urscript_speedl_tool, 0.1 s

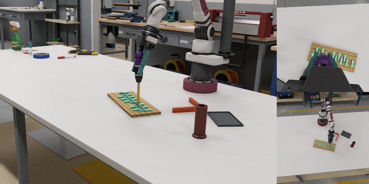R 3 286 1313, -30 94 -18, -53 -1 85, 32. Camera 1213, 1 27 96, 100 -2 0

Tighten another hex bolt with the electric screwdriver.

speedl(in_tool([-0.004, -0.001, 0.019, 0.00, 0.00, 0.00]), a=5)
rq_move(171)
